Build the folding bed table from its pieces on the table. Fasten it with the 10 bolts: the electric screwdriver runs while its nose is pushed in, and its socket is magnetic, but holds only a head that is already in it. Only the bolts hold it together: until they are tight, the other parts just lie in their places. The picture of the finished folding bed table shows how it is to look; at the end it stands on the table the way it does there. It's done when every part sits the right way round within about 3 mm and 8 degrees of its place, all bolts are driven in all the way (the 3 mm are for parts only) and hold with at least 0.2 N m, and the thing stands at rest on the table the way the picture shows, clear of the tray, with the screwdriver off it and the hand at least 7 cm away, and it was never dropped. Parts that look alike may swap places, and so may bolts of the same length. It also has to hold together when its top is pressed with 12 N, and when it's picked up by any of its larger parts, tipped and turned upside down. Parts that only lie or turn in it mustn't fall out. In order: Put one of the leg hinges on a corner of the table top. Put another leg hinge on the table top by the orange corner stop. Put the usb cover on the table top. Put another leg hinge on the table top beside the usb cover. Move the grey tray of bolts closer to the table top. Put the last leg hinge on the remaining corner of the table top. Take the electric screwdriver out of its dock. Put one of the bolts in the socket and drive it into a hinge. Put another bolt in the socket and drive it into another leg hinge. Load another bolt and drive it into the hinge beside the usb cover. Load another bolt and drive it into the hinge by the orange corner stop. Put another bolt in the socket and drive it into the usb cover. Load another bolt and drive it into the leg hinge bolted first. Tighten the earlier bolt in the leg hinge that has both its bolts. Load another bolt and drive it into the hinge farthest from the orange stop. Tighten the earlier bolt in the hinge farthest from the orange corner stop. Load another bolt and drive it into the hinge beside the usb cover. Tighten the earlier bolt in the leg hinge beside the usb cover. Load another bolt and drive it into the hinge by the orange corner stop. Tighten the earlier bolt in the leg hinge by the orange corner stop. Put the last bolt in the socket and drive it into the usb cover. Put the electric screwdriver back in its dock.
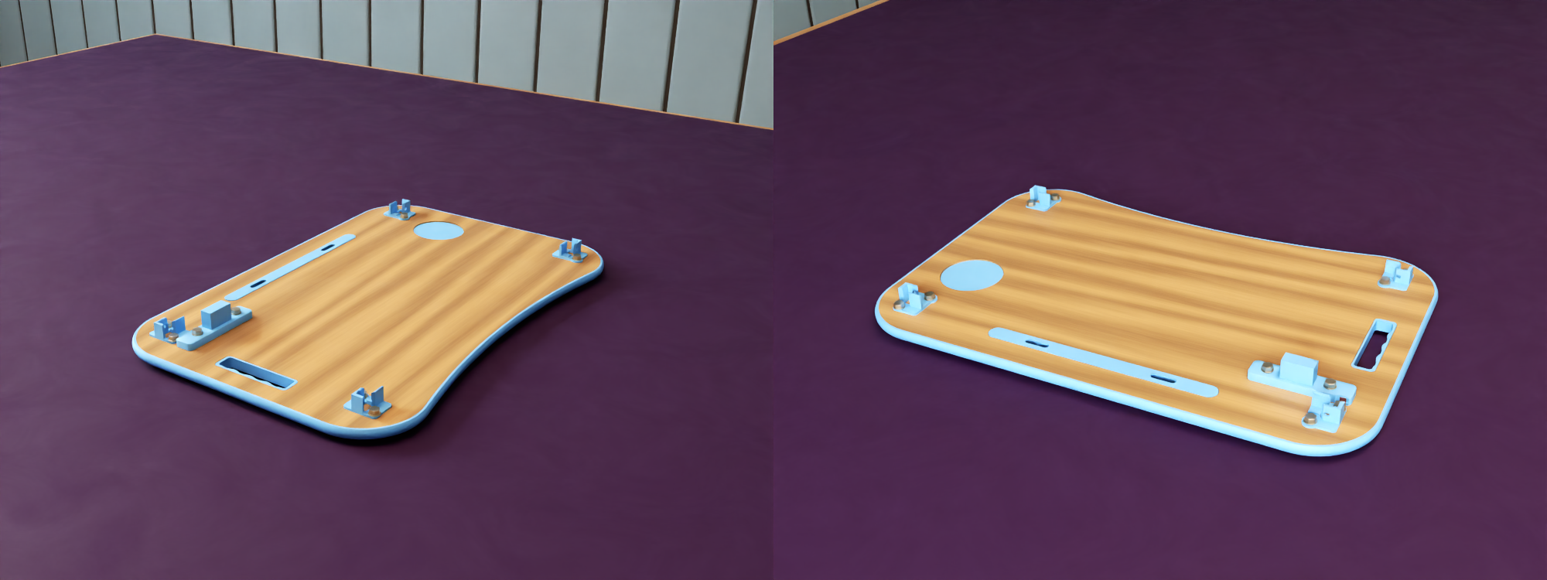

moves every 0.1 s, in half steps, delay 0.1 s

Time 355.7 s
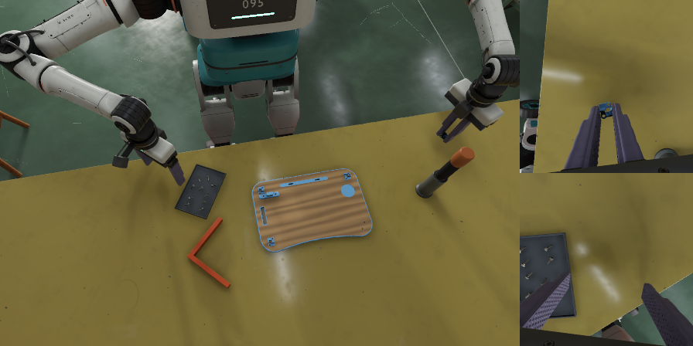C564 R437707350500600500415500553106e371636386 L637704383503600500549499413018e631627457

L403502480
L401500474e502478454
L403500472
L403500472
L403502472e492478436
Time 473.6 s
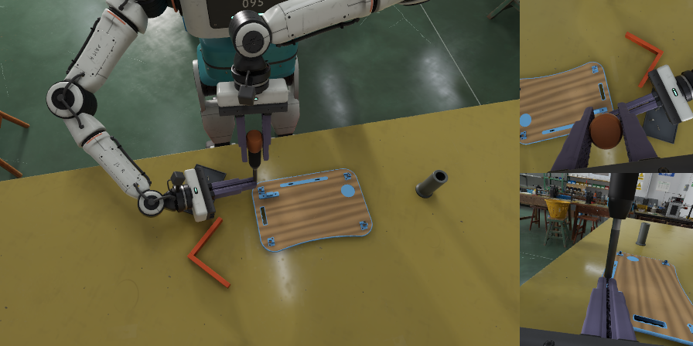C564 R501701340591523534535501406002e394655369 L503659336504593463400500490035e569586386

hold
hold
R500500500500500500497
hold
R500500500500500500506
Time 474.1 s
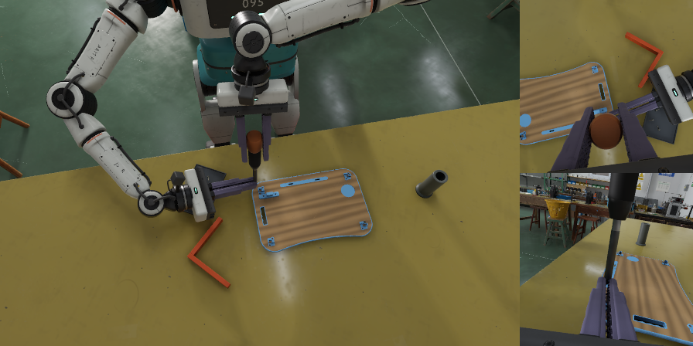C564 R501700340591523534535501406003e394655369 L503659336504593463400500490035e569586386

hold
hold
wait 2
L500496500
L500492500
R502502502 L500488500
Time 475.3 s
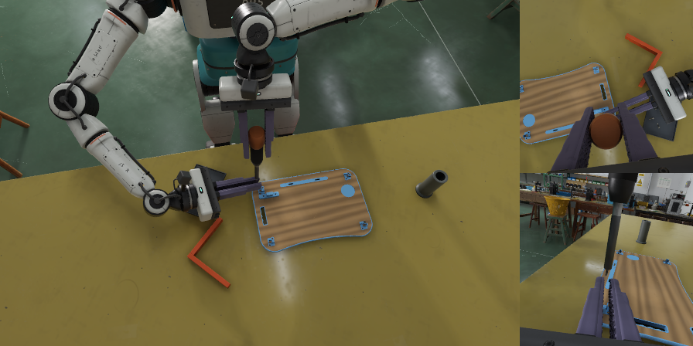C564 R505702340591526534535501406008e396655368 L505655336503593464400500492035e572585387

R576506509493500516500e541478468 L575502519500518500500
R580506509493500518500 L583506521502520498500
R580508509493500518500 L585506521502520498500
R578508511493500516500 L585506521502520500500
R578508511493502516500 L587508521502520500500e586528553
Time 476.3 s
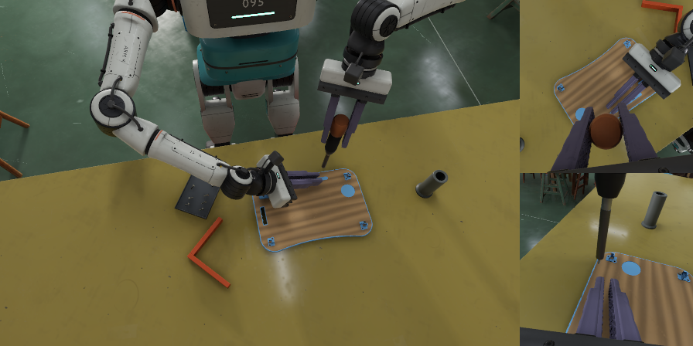C564 R546706346579554530535501406008e428643353 L549658347490593465404500528035e616598413

R524520503 L573512517500518500500
R508520500500500502500 L557520514500514498500
R502518500 L538526509500510498500
R498514500 L520530505
R498510500 L508528502
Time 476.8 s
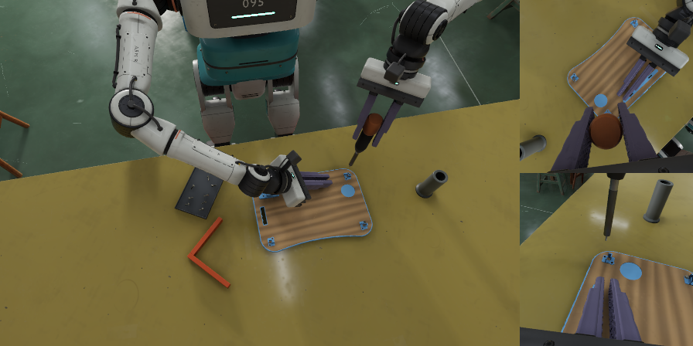C564 R552711347576558528534501406008e436643353 L566663351485593467409500542035e626608428

R500506500 L502522500500500500500
L500512500
L500506500
hold
hold
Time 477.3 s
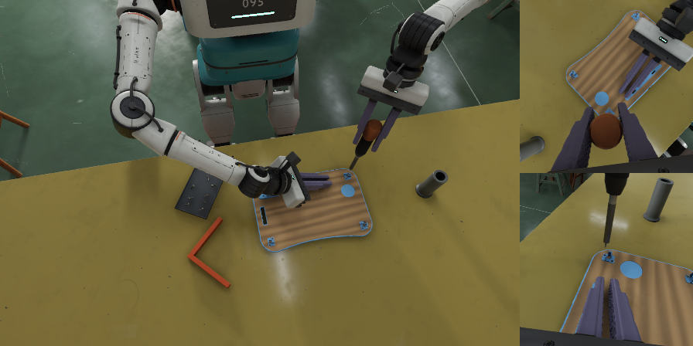C564 R552712347577558528534501406008e436644353 L567668351485593467410500543035e627611428

hold
hold
hold
hold
hold
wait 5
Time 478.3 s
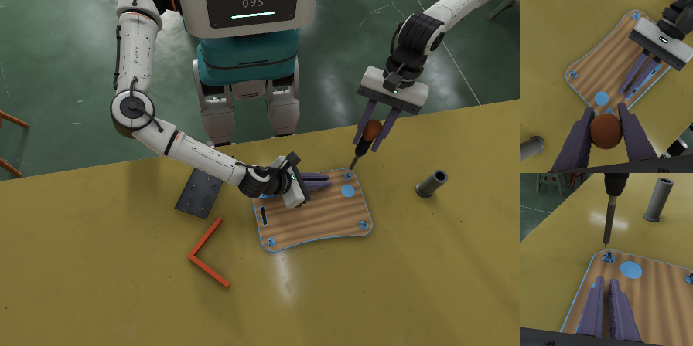C564 R552712347577558528534500406008e436644353 L567668351485593467410500543035e627611428

hold
hold
hold
hold
hold
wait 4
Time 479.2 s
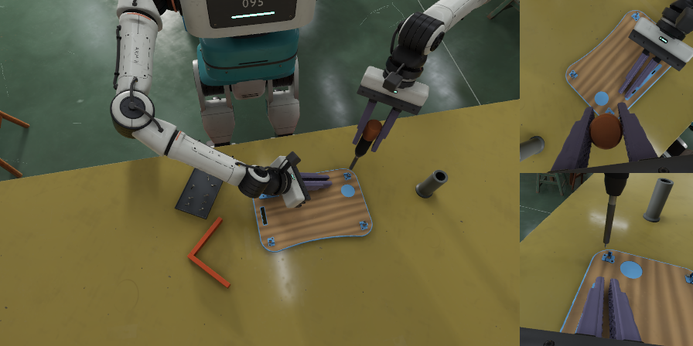C564 R552712347577558528534501406008e436644353 L567668351485593467410500543035e627611428

hold
hold
hold
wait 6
L500504500
L500510498
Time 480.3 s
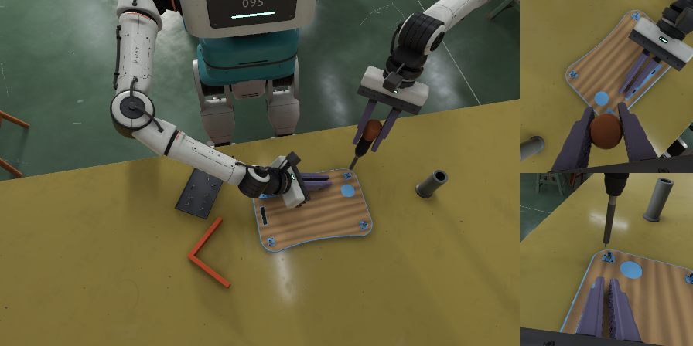C564 R552712347577558528534501406008e436644353 L567668351485593467410500543035e627611428

L500514498
L500514500e500498502
L500510500
L500504500
L502502500
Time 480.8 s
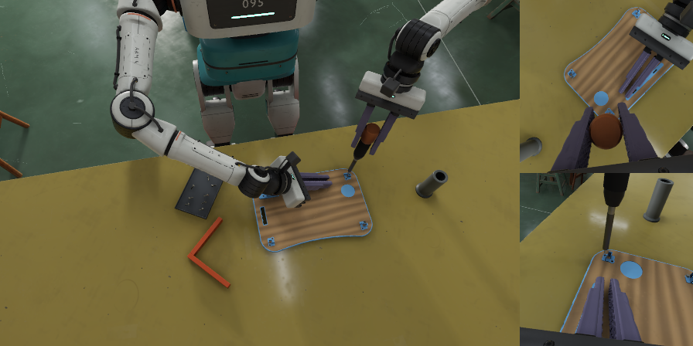C564 R552712347577558528534501406008e436644353 L567672351485593467410500543035e627611428

L502502500
L500502500
hold
hold
hold
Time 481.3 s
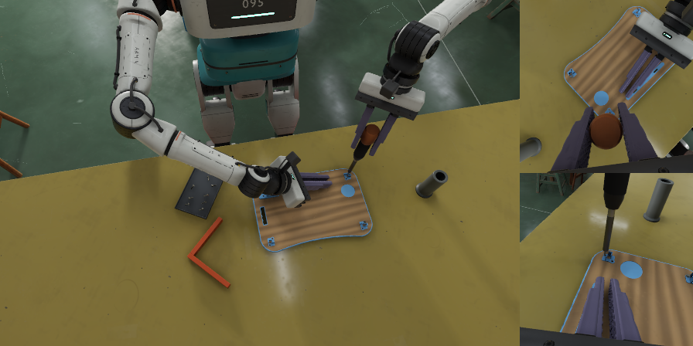C564 R552712347577558528534501406008e436644353 L567673351485593467410500543035e627611428

hold
hold
hold
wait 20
L500500498
L500502498
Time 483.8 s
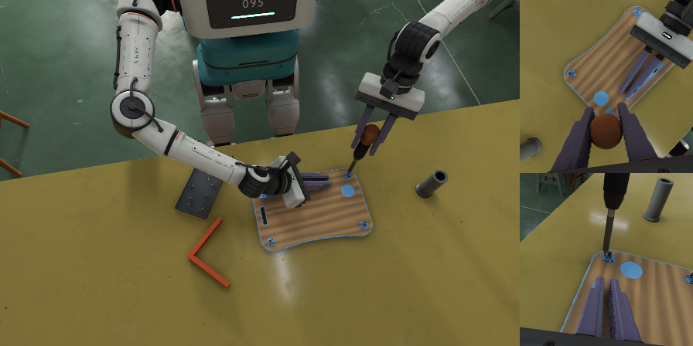C564 R552712347577558528534501406008e436644353 L567673351485593467410500543035e627611428

L500504500
L500504502
L500504502
hold
L500500500
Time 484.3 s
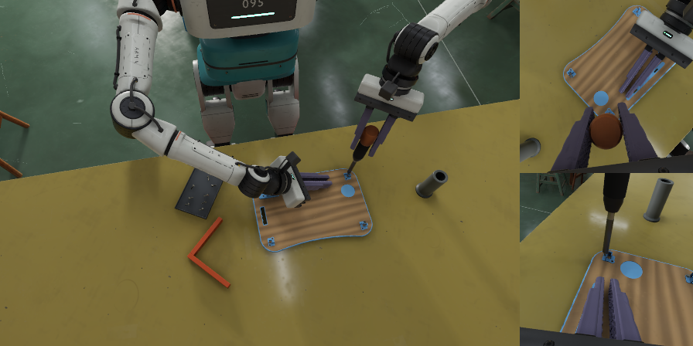C564 R552712347577558528534501406008e436644353 L567674351485593467410500543035e627612428

hold
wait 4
L500500500
L500502500
L500502500
hold
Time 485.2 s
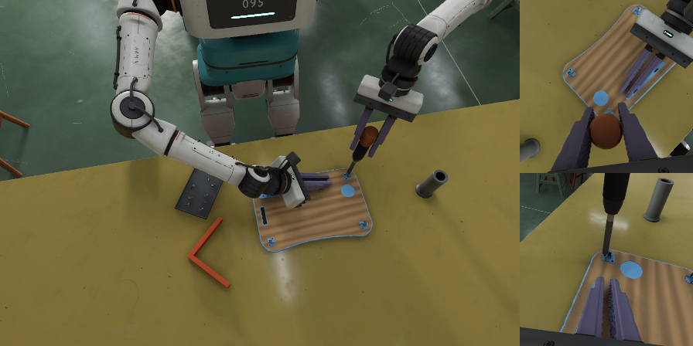C564 R552712347577558528534501406008e436644353 L567674350485593467410500543035e627612428

L500500500
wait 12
L502502500
L502504500
L500506500
L500510500
L500510500
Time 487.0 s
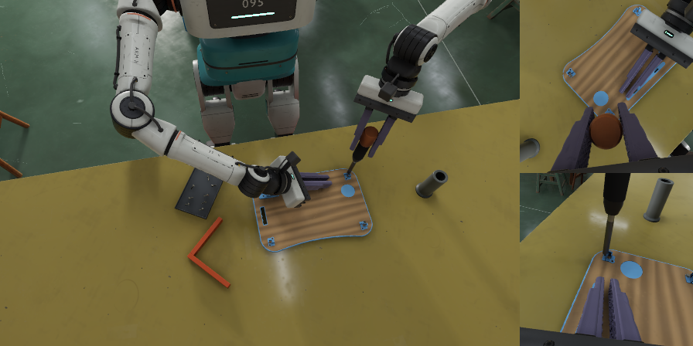C564 R552712347577558528534500406008e436644353 L567675350485593467410500543035e627612428

L502510500
L502510500
hold
hold
L500510500
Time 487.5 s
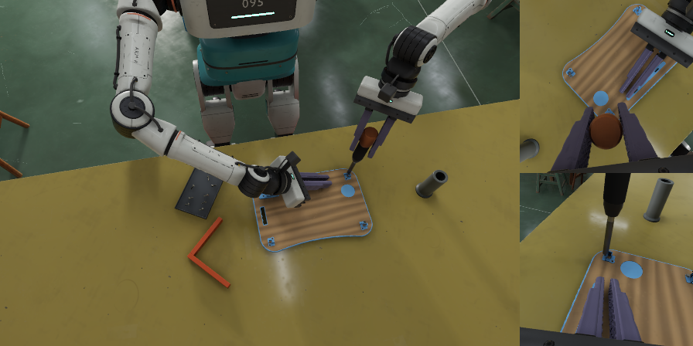C564 R552712347577558528534500406008e436644353 L567675350485593467410500543035e627612428

hold
hold
hold
hold
hold
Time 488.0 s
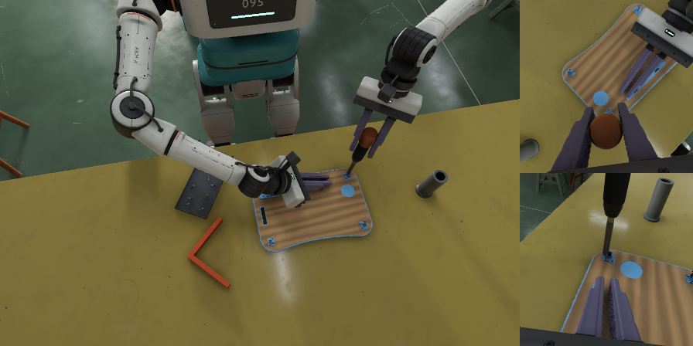C564 R552712347577558528534500406008e436644353 L567676350485593467410500543035e627612428

hold
L502510500
hold
hold
L500508500
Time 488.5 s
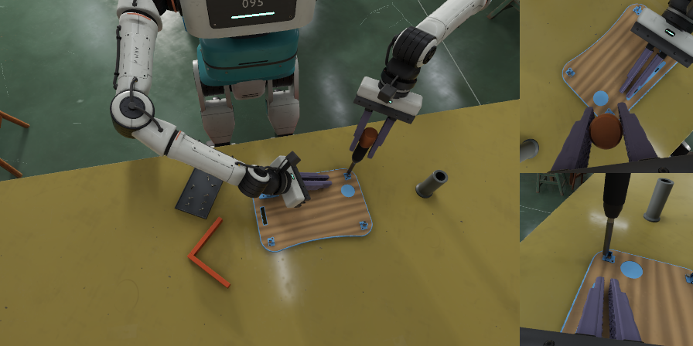C564 R552712347577558528534500406008e436644353 L567676350484593467410500543035e627613428

hold
hold
hold
L502510500
hold
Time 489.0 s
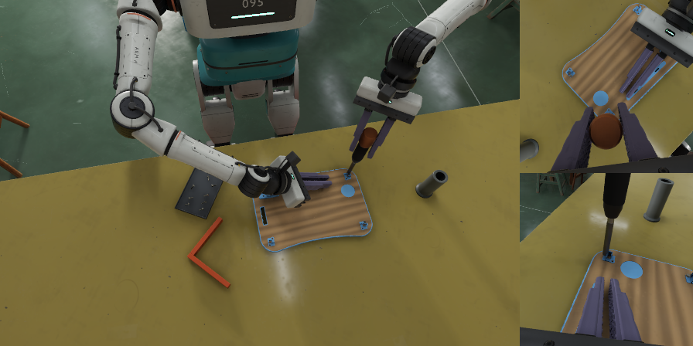C564 R552712347577558528534500406008e436644353 L567676350485593467410500543035e627612428

hold
L500506500
L500500500
L500498500
hold
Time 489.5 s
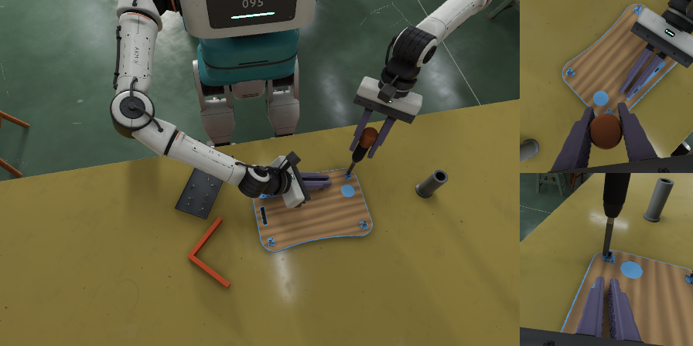C564 R552712347577558528534501406008e436644353 L567675350485593467410500543035e627612428

hold
hold
hold
hold
hold
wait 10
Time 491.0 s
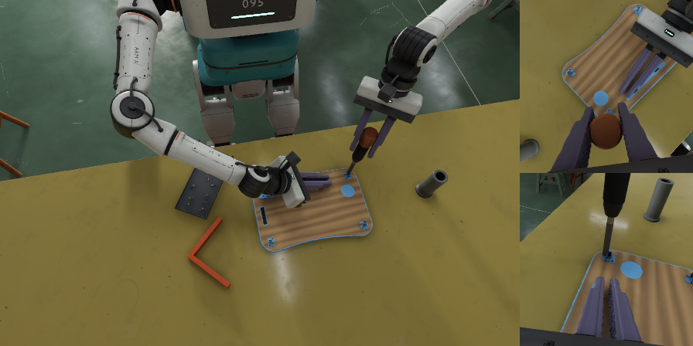C564 R552712347577558528534501406008e436644353 L567675350485593467410500543035e627612428

hold
hold
hold
hold
hold
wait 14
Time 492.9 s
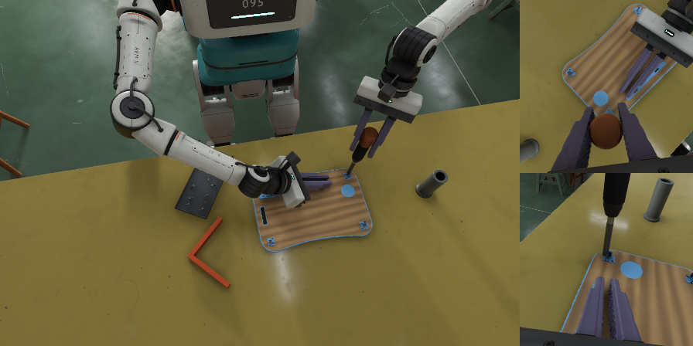C564 R552712347577558528534501406008e436644353 L567675350485593467410500543035e627612428

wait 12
L500500500
L500496500
L500492500
L500484500
L500472500
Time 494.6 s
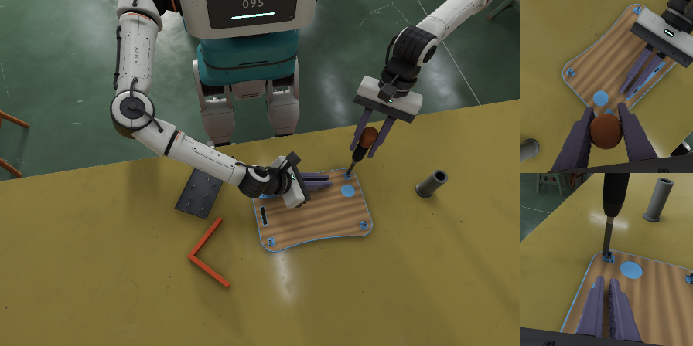C564 R552712347577558528534501406008e436644353 L567675350485593467410500543035e627612428

L500468498
L498464498
L494458498
R498500502 L484460497
R496490502e500482496 L474468495e489476484
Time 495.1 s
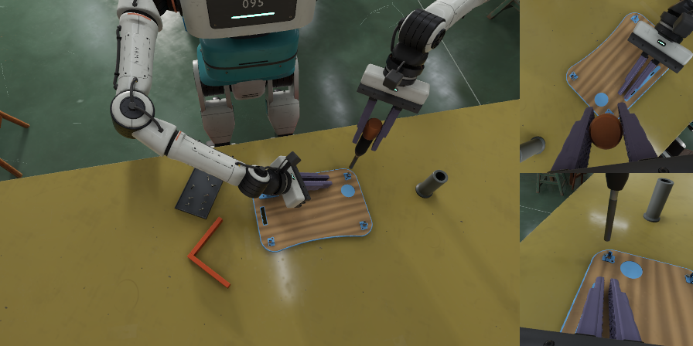C564 R552712347577558528534501406008e436644353 L566665350485593467410500543035e626610428

R494476500502502502500 L468478491
R490464498506506506500 L462484491
R474470497516514513500 L458486492
R458478494523524521500 L460486492
R442488494533534527500 L460486490
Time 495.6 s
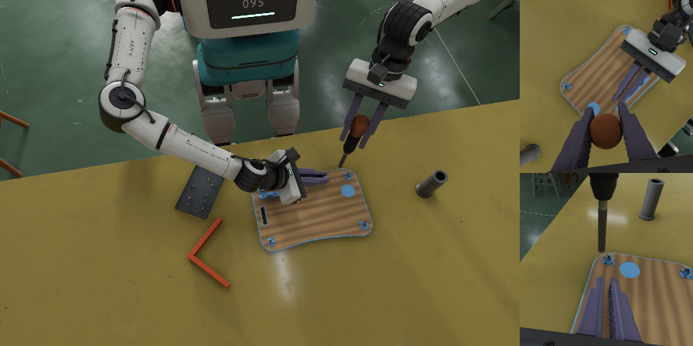C564 R548705346574561527526511404008e434636352 L556660348485593467410500543035e622604421

R432494491541542534500 L460486490
R426500491543548536500 L458488490e477478473
R424502491541550538500 L458488492
R424504493539552538500 L458486492
R424502491539554536500 L458486490
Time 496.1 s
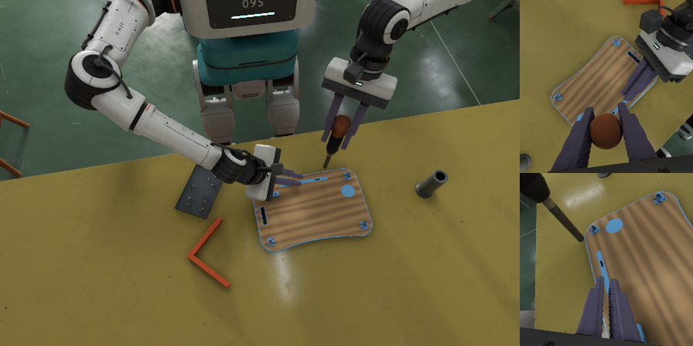C564 R529704344563574522476546414008e428617352 L545657346485593467410500543035e616599413

R424502489537558535500 L460488490
R422502489533558535500e485450515 L460488490
R424502489529558533500e473466513 L460486490
R422502489529562533500e471474513 L458484490
R422502491527564533500e471476515 L458484490
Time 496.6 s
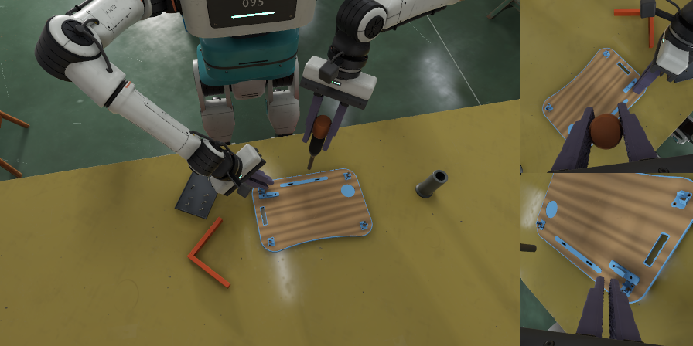C564 R508705341549586516424551460008e423602356 L534654343485593467410500543035e608594405

R424500491525564531500e471480515 L458486492
R424500491523566529500e469482515 L458486492
R422500491519568529500e467488515 L460486492
R422500489517568529500e465492515 L464488493
R424498489515568529500e463498515 L468488493
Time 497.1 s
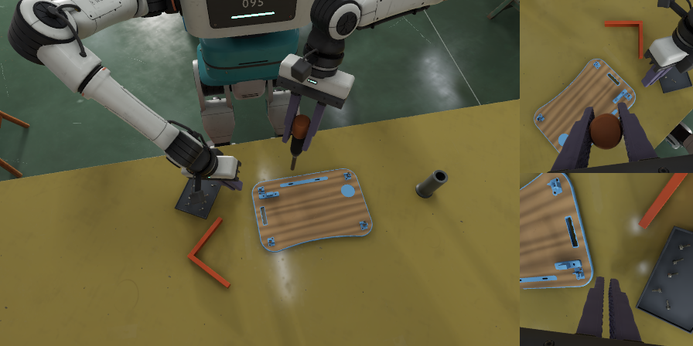C564 R487705339532594510407529524008e414597361 L523651340485593467410500543035e599591399

R424500491513570527500e461504513 L476490493
R424500489509570526500e459508512 L486494495
R424500489507570524500e459512512
R430502491503566522500e463516513
R442510494501554518500e470522509
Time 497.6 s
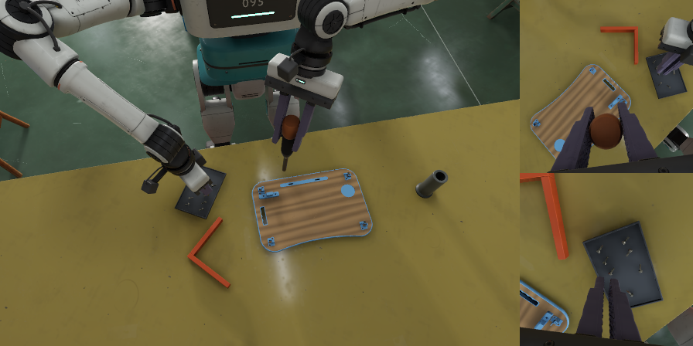C564 R466704336514599504438506579008e403598365 L519649339485593467410500543035e595589396

R458520494501540514500e476530501
R476526497502524508500e484534495
R490528498500510504500e490534494
R496522500
R498514502500500500500e494520498
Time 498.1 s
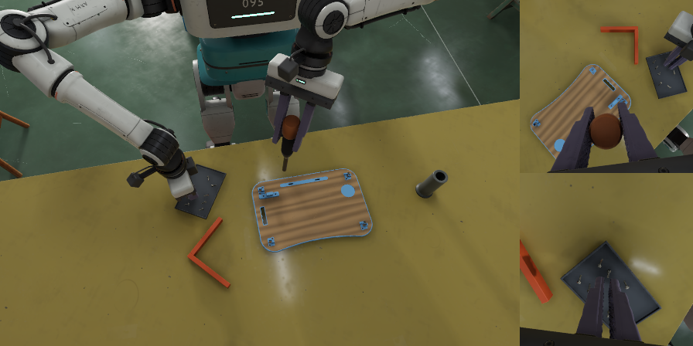C564 R458710335506600502461500592008e396606365 L519649339485593467410500543035e595589396

hold
R500504500
hold
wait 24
R502502502
R504510502500498500500e500512498
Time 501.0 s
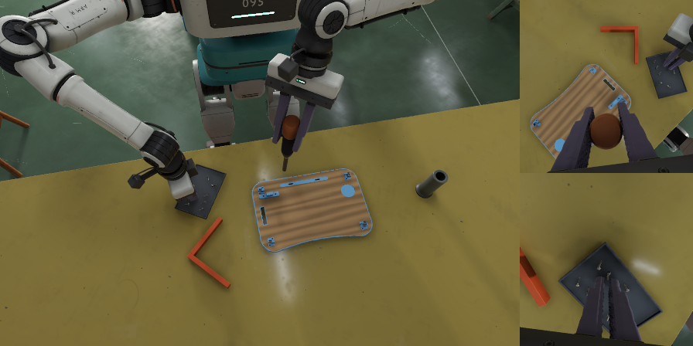C564 R458712335507600502461500592008e396609365 L519649339485593467410500543035e595589396

R504516504
R502514502500498500500e496520498
R500510500
R498508500e492518500
hold
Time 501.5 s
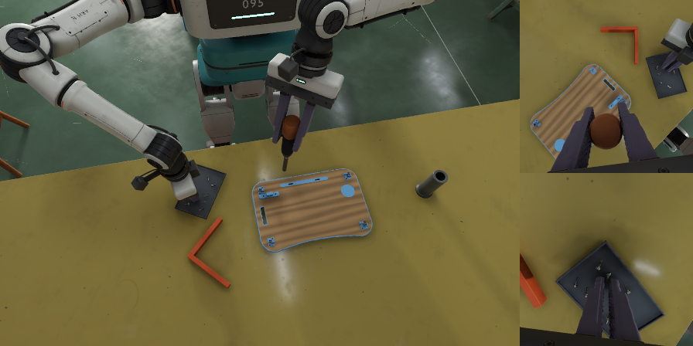C564 R459715336506600502459500591008e395613364 L519649339485593467410500543035e595589396

hold
hold
R500500500500500500492
hold
hold
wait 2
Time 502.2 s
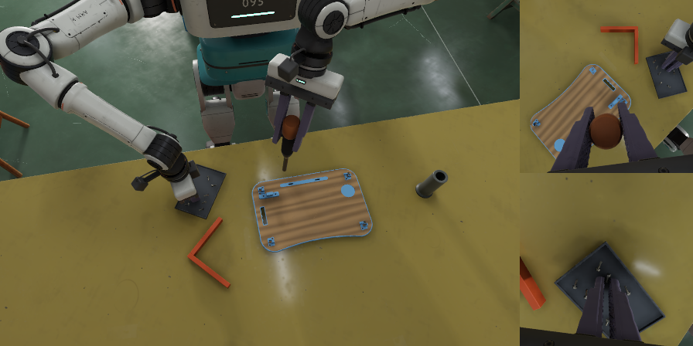C564 R459715336506600502459500591008e395614364 L519649339485593467410500543035e595589396

hold
hold
hold
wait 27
R500496500
R500490502
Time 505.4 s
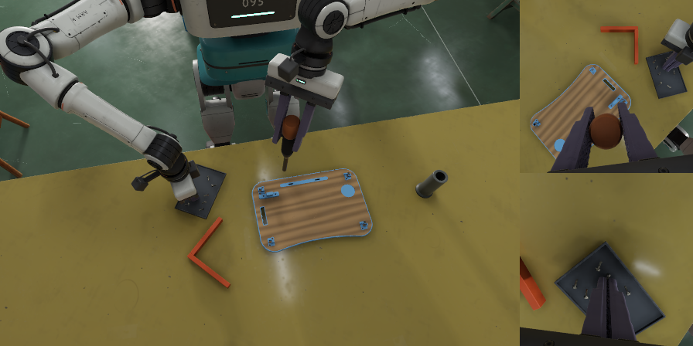C564 R459715336506600502459500591002e395614364 L519649339485593467410500543035e595589396

R502482502500494498500
R506478500500486494500
R514478501501470486500
R520482503501456480500
R524490503499444474500
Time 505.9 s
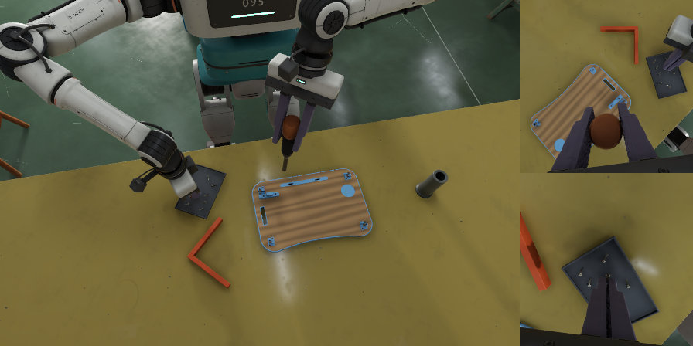C564 R461710336513599504445504583002e392614366 L519649339485593467410500543035e595589396

R528494501495436470500
R530494501491432466500 L494498500
R530494503489432464500 L484498497
R528494501485434463500 L466498495
R528494501481436461500 L450498490
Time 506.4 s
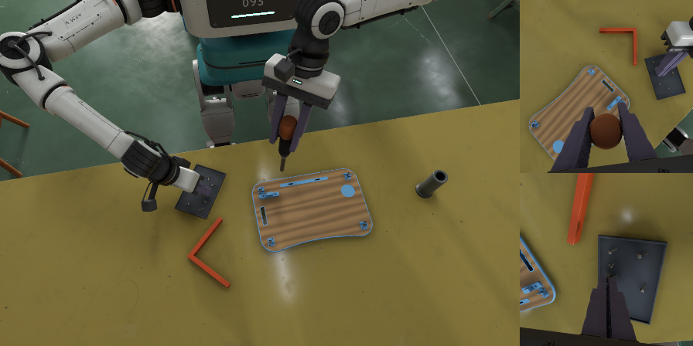C564 R468708336537592513412530536002e387621369 L516649339485593467410500543035e593589395

R528494501477438461500 L438500490
R530494501474440459500 L436500490e443490480
R530494501472442459500 L448498492
R528492503470444459500e498532506 L466496495
R528490503466446457500 L484496497
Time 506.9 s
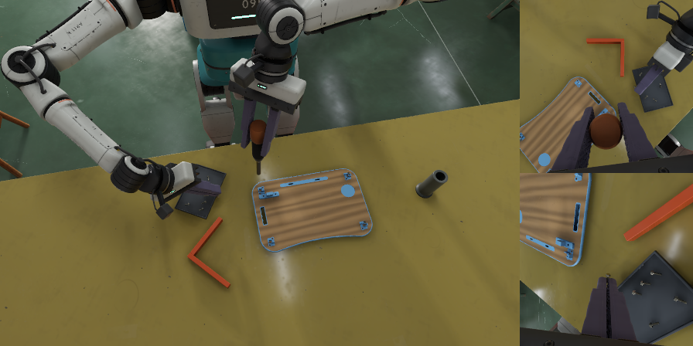C564 R476707336559578521426563476002e384632371 L501649336485593467410500543035e580587389

R528492501462450454500
R528494503460452454500
R526492503458454454500
R526492503456458454500
R526490501454462452500
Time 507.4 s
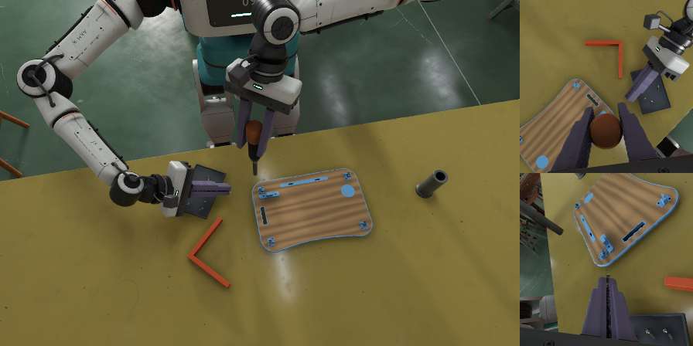C564 R483705337577557528477565428002e385642373 L500649336485593467410500543035e578586388

R526490501452464452500 L500498500
R526490501452468452500
R528490501452472452500
R528490501452476454500e520542501
R530490505459482462500
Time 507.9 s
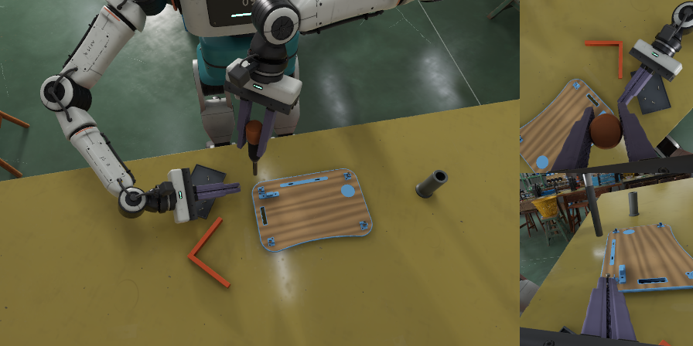C564 R490702337589533532524526406002e389655374 L500649336485593467410500543035e578586388

R532492507469488471500
R534492511481494481500
R534496513
R528498511498500498500
R518498507
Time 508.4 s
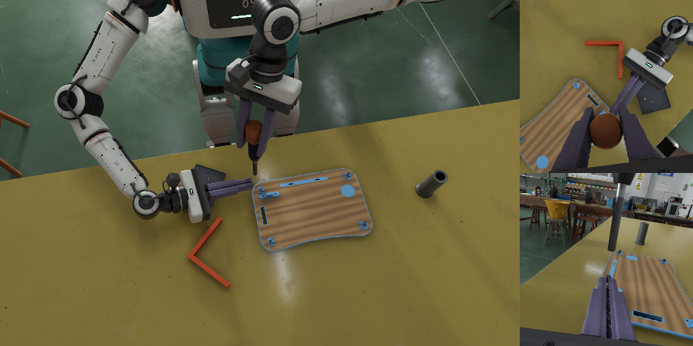C564 R499700339591523534534501406002e393662374 L500649336485593467410500543035e578587389

R508498502
hold
hold
R500500500
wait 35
L500498500500502500500
L498506502500516500500
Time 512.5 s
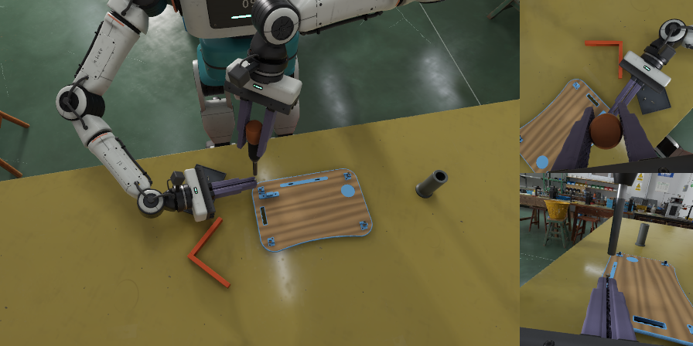C564 R501700340592522534534501406002e394662374 L500649336485593467410500543035e578587388

L498514502500530500500
L498520502500538500500
L496520504500540502500
L496518504500532500500
L498516504500524500500
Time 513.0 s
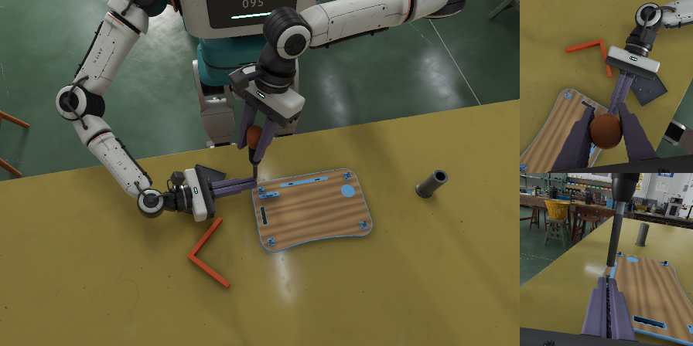C564 R501700340592522533534501406002e394662374 L499654336475593473426500568035e582593387

L498510502
L500506502500504500500
L500504500
hold
L500500500500498500500
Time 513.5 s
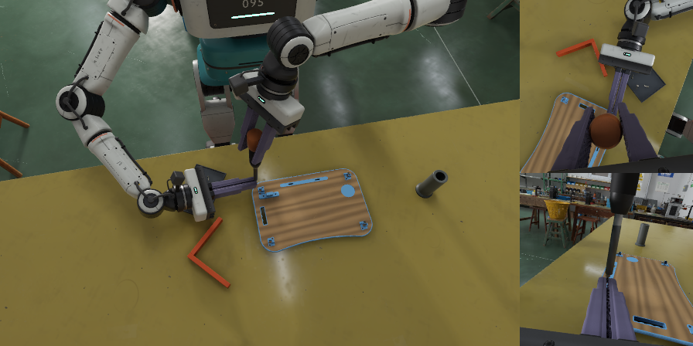C564 R501700340592522533534501406002e394662374 L499657337473593475432500573035e584596386

L500500500500494500500
L502500498500484500500
L504500498500472500500
L504500498500466500500e486474505
L504498498500464498500
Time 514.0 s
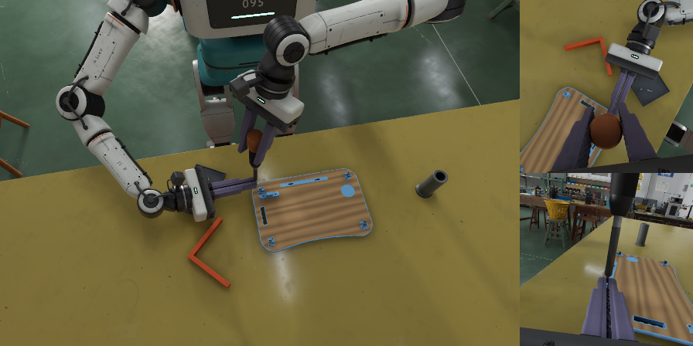C564 R501700340592522533534501406002e394662374 L499657336477593471422500562035e583595386

L504498498498464498500
L504500496498462500500
L506500496500462500500
L506498498500464500500
L504498500498464500500
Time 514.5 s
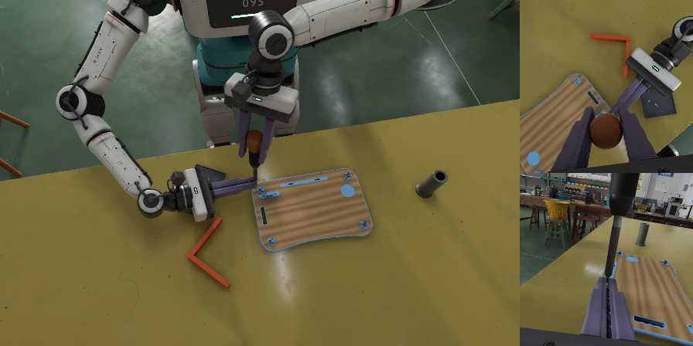C564 R501700340591523533534501406002e394662374 L501657335489593466405500531035e577589387

L506498500498462500500
L506500498500462500500
L506500498500464500500e472484505
L504500500500464500500
L504498502498462500500
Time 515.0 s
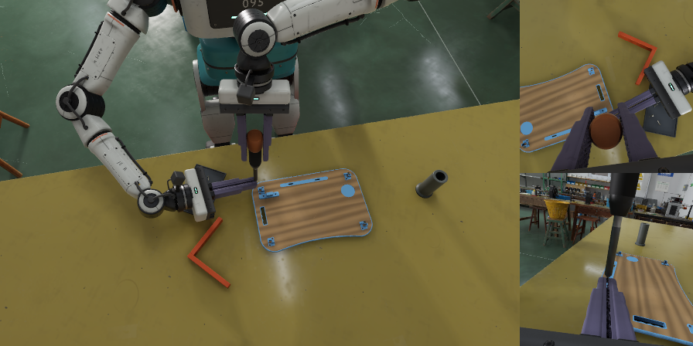C564 R501700340592523533534501406002e394662374 L503658335501593464400500496035e571585387

L506498502498462500500
L506500502500464500500
L506498500500464500500
L504498502500466500500
L500498502498488500500
